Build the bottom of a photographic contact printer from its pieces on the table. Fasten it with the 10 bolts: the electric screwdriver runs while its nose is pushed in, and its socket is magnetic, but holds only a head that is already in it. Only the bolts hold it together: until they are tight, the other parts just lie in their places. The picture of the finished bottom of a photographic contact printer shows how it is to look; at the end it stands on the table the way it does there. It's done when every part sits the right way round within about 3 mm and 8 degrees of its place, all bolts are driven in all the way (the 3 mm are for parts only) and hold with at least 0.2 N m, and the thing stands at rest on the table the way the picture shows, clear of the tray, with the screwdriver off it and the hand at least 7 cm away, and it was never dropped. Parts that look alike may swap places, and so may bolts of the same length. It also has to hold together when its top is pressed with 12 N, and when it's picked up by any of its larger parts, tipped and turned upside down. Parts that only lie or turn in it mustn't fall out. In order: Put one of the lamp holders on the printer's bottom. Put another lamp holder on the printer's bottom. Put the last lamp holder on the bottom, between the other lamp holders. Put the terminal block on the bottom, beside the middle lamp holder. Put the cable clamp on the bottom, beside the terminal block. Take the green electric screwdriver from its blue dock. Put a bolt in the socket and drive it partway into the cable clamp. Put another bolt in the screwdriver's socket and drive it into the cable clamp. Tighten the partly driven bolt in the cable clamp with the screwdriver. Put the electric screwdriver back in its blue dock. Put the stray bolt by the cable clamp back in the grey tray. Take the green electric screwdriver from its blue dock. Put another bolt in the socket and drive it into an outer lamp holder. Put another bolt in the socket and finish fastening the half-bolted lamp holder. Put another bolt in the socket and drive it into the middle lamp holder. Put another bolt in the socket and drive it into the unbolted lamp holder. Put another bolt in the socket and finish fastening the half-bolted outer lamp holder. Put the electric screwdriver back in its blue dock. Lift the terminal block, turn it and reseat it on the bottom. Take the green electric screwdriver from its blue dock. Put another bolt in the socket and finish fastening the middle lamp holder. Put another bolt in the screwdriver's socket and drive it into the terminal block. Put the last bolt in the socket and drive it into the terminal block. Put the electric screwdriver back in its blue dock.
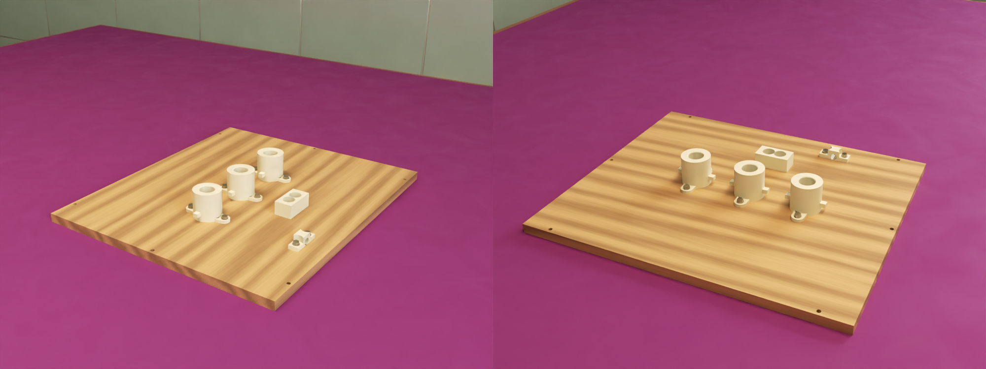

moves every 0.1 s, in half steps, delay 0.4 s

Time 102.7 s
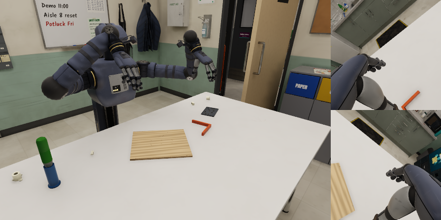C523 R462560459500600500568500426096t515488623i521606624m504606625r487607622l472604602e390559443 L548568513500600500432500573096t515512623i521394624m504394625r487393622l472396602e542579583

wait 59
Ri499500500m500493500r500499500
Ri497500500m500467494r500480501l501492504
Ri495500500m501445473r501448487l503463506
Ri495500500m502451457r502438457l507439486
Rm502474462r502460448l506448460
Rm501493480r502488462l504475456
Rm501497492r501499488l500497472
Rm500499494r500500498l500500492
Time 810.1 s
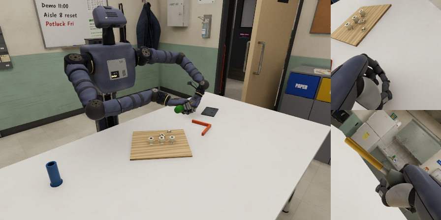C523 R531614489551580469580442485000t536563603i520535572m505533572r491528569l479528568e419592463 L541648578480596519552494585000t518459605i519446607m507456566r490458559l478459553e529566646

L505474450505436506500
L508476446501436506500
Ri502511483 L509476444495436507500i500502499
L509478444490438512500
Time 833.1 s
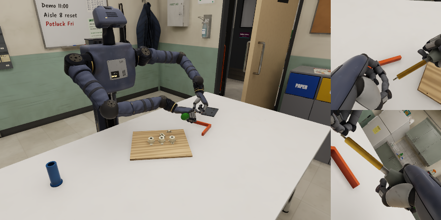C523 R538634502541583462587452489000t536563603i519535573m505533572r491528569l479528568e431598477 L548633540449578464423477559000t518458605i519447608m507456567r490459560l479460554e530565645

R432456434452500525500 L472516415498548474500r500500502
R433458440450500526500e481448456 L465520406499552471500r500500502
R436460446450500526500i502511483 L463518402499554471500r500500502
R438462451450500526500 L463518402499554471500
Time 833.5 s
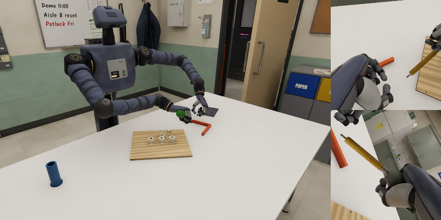C523 R529628490534577445591459499000t536563603i520535572m505533572r491528569l479528568e427593469 L546635533451583473433484573002t518465606i519441608m506456574r490459563l479462558e532569640

R441466456449500527500e489452474 L464518404499552471500
R443470460449500527500 L462518409499550471500
R446476465450502526500 L467514420498546474500
R449482472454500524500 L473514435498538479500e498508422
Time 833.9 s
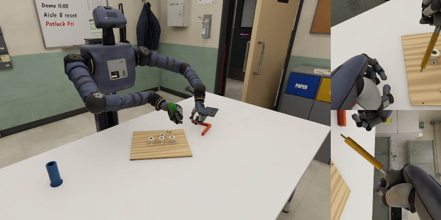C523 R514619477523557421597478511000t536563603i520535572m505533572r491528569l479528568e422583459 L540640514461591489464495593003t518466606i518440608m506456575r490459566l479462559e536581622

R459494481461500520500 L481508454499526485500
R468504485467502515500e504486498 L487504471499516489500
R478516493479502511500 L495502487
R488522499489500506500 L498502496499502498500
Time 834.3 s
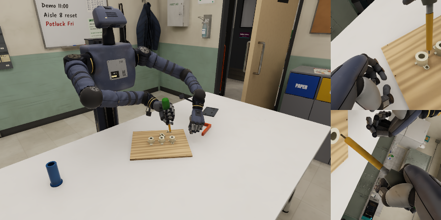C523 R502613469515528405599501516000t536563603i520535572m505533572r491528569l479528568e419574455 L533644496477597500499500600003t518466606i518440608m506456575r490459566l479461559e537588601

R495526503r499514481
R497522504
R499516503
R499510503
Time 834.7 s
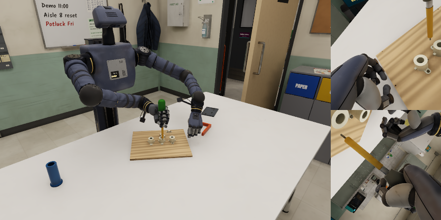C523 R496614466513508401598514514000t536563603i520535572m505533572r491528569l479528568e420571454 L531645490484599502509500600003t518466606i518440608m506456575r490459566l479461559e536588592

L501498502
R498500501501500502500
Ri501511483
R500498500
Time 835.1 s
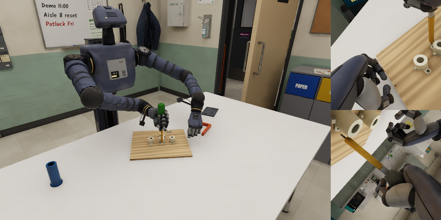C523 R496618466513507401598514514000t536563603i520535572m506533572r492528569l479528568e420575455 L531645490484599501509500600003t518466606i518440608m506456575r490459566l479461559e536588592

hold
hold
Ri502511483r498514482
hold
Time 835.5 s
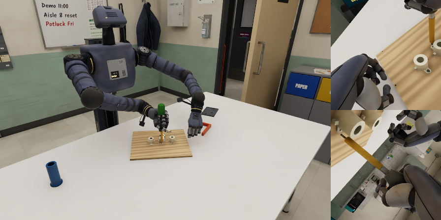C523 R496619466513507401598515514000t536563603i519535572m505533572r492528569l479528568e420575455 L531645490484599501509500600003t518466606i518440608m506456575r490459566l479461559e536588592

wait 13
Ri502511483
hold
R498500505502500499500
R500500509504500498500
hold
R499500503
R498502501
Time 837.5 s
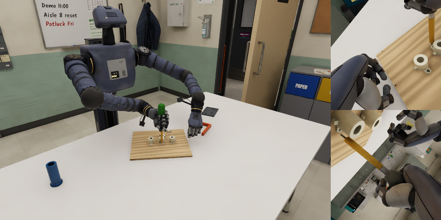C523 R496619466513507401598515514000t536563603i519535572m505533572r491528569l479528568e420575455 L531645490484599501509500600003t518466606i518440608m506456575r490459566l479461559e536588592

R498502501
hold
R498500501
hold
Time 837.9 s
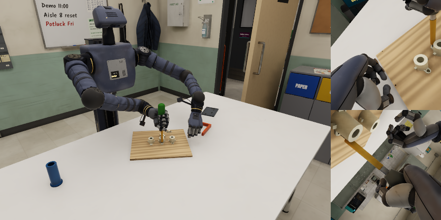C523 R496619467514508401598514515000t536563603i519535572m505533572r491528569l479528568e420576456 L531645490484599501509500600003t518466606i518440608m506456575r490459566l479461559e536588592

R500500500
R500500500
hold
hold
hold
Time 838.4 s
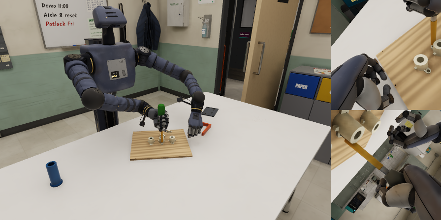C523 R496620467514508401598514515000t536563603i519535572m505533572r491528569l479528568e420576456 L531645490484599501509500600003t518466606i518440608m506456575r490459566l479461559e536588592

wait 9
Ri503511483
hold
hold
Ri502511483
hold
R500494500
R500492500
hold
hold
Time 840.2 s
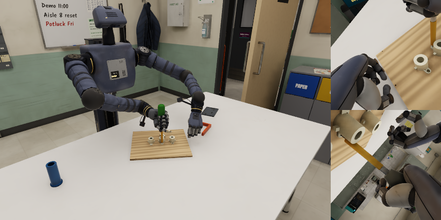C523 R496620467514508401598514515000t536563603i520535572m505533572r491528569l479528568e420576456 L531645490484599501509500600003t518466606i518440608m506456575r490459566l479461559e536588592

hold
R500500500
R498502501
R500502500
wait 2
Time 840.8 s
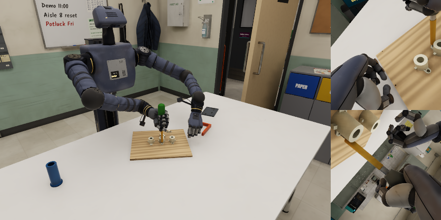C523 R496619467513508401598514515000t536563603i520535572m505533572r491528569l479528568e420576456 L531645490484599501509500600003t518466606i518440608m506456575r490459566l479461559e536588592

R496500502
hold
R499502503
hold
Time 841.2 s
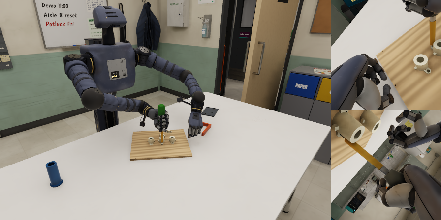C523 R496620467513508401598514514000t536563603i520535572m505533572r491528569l479528568e420576456 L531645490484599501509500600003t518466606i518440608m506456575r490459566l479461559e536588592

R498500501
hold
R500498500
Ri501511483
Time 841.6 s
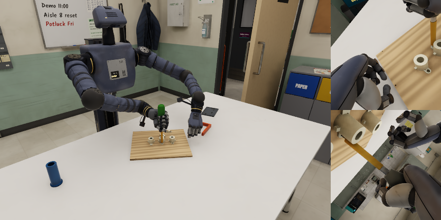C523 R496620467513508401598514515000t536563603i520535572m505533572r491528569l479528568e420576456 L531645490484599501509500600003t518466606i518440608m506456575r490459566l479461559e536588592

hold
hold
R500498500i502511483
hold
hold
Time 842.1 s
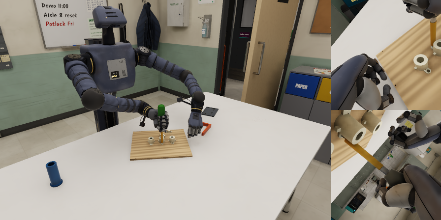C523 R496620467513508401598514514000t536563603i520535572m505533572r491528569l479528568e420577456 L531645490484599501509500600003t518466606i518440608m506456575r490459566l479461559e536588592

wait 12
R498500501
Rm500509483
R500502500
Re504494500
hold
R498500501
Rm500510484
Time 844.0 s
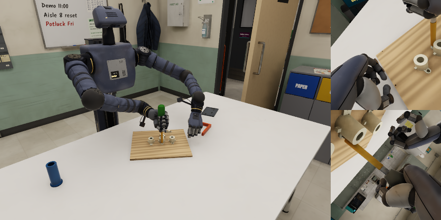C523 R496621467514508401598514515000t536563603i519535572m505533572r491528569l479528568e420577456 L531645490484599501509500600003t518466606i518440608m506456575r490459566l479461559e536588592

R500502500
hold
R500502500
hold
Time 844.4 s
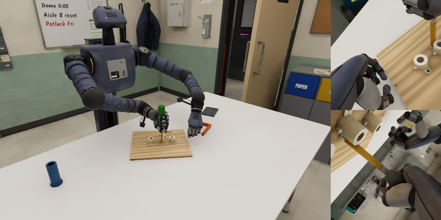C523 R496621467514508401598514515000t536563603i519535572m506533572r491528569l479528568e421576456 L531645490484599501509500600003t518466606i518440608m506456575r490459566l479461559e536588592

hold
hold
hold
hold
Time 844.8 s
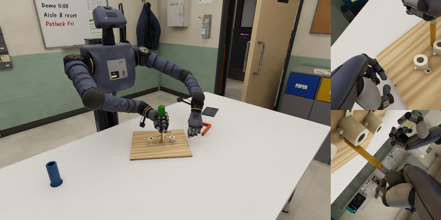C523 R496621467514508401598514515000t536563603i519535572m506533572r491528569l479528568e421576456 L531645490484599501509500600003t518466606i518440608m506456575r490459566l479461559e536588592

hold
Ri503511483
R501500502500500500500
hold
Ri502511483
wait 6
R498502501
R498508501
R500510500
hold
Rr499514482
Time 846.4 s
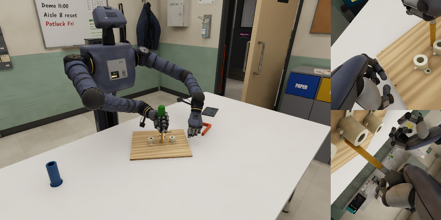C523 R496621467514509401598515515000t536563603i520535572m506533572r491528569l479528568e421576456 L531645490484599501509500600003t518466606i518440608m506456575r490459566l479461559e536588592

R498504501
hold
hold
Rm499510485
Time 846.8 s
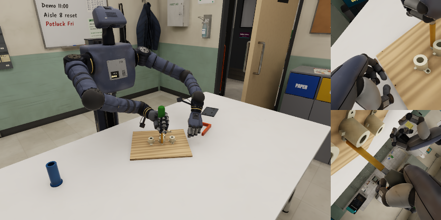C523 R496622467514509401598514515000t536563603i520535572m506533572r491528569l479528568e420577456 L531645490484599501509500600003t518466606i518440608m506456575r490459566l479461559e536588592

hold
hold
R500506500
hold
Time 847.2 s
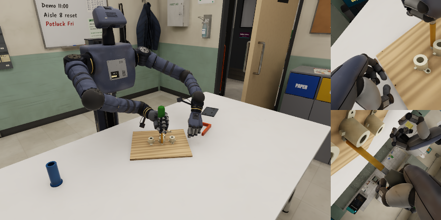C523 R496622467514509401598514515000t536563603i520535572m506533572r492528569l479528568e420577456 L531645490484599501509500600003t518466606i518440608m506456575r490459566l479461559e536588592

Ri502511483m500510484
hold
hold
hold
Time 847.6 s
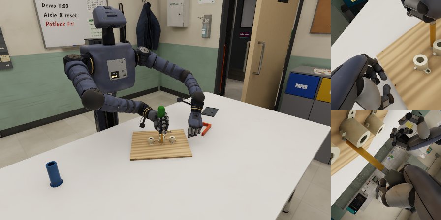C523 R496622467514509401598514515000t536563603i520535572m505533572r492528569l479528568e420577456 L531645490484599501509500600003t518466606i518440608m506456575r490459566l479461559e536588592

hold
hold
hold
hold
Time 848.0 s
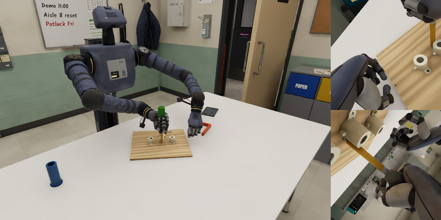C523 R496623467514509401598514515000t536563603i520535572m505533572r492528569l479528568e420577456 L531645490484599501509500600003t518466606i518440608m506456575r490459566l479461559e536588592

Rm500510484
R498504501
hold
Rr498514482
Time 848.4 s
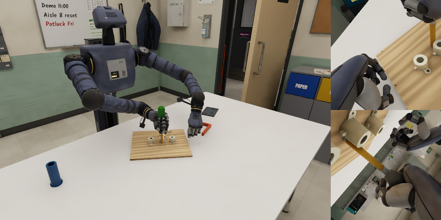C523 R496623467514509401598514515000t536563603i520535572m505533572r492528569l479528568e420577456 L531645490484599501509500600003t518466606i518440608m506456575r490459566l479461559e536588592

R500506500
hold
hold
hold
